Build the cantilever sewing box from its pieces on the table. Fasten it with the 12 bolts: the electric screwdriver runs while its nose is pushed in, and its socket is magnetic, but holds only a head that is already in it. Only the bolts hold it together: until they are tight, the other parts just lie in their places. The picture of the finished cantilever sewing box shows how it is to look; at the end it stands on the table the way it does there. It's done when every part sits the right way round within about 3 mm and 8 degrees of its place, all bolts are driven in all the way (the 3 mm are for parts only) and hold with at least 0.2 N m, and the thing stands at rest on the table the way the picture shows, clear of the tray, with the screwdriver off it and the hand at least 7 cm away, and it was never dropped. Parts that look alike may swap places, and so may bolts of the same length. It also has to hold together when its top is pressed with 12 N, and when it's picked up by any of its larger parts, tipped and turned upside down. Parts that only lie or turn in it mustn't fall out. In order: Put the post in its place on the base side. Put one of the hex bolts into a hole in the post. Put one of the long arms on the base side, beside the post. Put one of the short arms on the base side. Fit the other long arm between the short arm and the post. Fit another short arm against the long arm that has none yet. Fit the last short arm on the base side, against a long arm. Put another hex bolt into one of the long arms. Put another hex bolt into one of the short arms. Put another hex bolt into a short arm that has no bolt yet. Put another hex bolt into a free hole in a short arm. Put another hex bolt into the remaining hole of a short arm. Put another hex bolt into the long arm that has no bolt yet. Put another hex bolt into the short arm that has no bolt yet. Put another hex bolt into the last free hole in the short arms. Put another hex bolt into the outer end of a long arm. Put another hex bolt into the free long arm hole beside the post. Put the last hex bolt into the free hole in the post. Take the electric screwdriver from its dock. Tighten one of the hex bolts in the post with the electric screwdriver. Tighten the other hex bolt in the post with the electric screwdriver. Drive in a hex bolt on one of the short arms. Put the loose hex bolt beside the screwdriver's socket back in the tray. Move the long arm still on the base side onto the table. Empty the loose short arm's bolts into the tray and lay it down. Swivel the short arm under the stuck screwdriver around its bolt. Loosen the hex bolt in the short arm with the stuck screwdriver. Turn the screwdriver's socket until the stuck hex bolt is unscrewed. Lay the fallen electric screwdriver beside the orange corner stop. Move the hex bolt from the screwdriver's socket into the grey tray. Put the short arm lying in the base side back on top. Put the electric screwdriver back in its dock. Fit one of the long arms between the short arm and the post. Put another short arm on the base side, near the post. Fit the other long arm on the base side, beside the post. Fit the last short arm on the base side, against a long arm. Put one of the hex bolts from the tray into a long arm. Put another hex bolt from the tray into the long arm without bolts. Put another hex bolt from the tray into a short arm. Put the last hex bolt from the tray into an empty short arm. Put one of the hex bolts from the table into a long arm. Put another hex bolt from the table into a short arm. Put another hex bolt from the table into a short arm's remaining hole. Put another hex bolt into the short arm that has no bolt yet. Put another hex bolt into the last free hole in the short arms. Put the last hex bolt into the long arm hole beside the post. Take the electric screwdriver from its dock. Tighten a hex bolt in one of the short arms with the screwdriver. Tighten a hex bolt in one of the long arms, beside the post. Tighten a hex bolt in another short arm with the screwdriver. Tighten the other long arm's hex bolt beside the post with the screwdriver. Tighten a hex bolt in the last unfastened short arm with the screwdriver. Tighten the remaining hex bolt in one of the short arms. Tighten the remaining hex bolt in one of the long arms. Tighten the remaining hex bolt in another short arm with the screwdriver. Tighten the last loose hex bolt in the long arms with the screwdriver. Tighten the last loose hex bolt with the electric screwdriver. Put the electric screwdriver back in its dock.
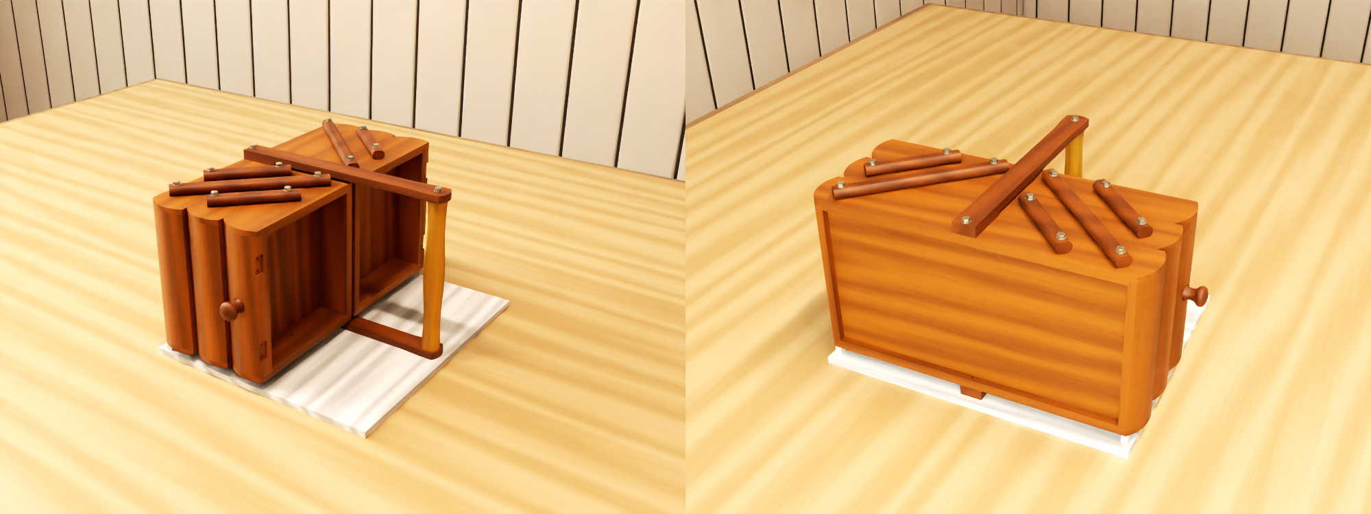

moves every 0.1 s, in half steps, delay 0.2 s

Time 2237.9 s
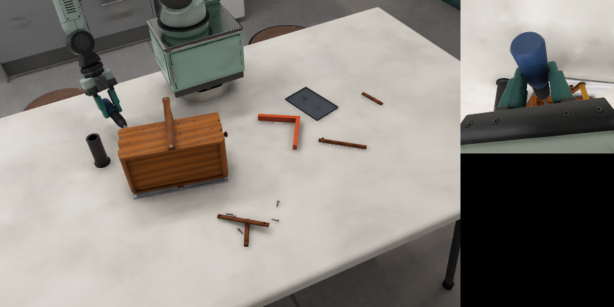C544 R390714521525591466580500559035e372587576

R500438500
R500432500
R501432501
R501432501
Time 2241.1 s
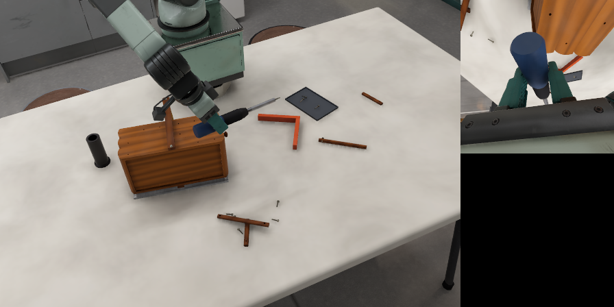C544 R484680458535590525441500581035e415590498

R567572490500464500500
R560578491499466499500
R550576492499470499500
R541566494501476499500e549568471
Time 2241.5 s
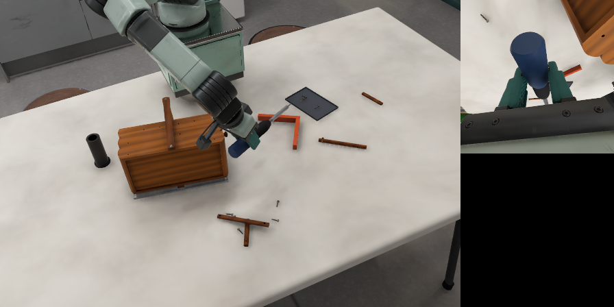C544 R500695456525591534420500560035e431606485

R530554497500480500500
R519544496499488499500
R510540499499494499500
R503534500
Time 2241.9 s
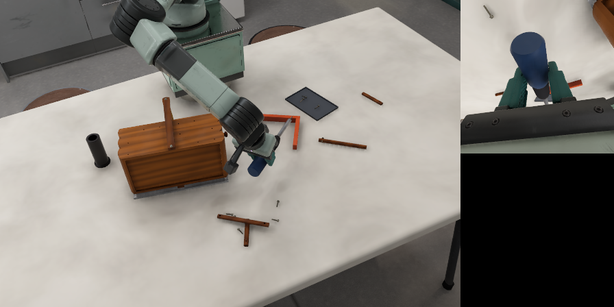C544 R507709455520591537412501547035e440618480

R501526501
R500514500
R500504500503500500500
hold
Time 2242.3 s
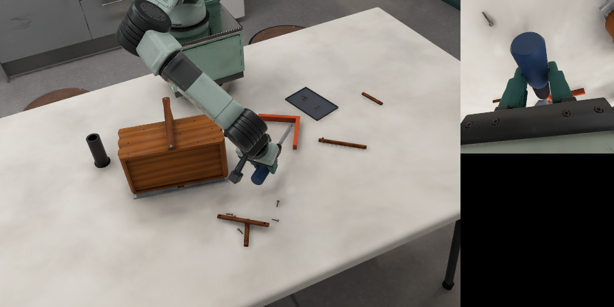C544 R507715455520591537411501546035e441622479

hold
hold
hold
hold
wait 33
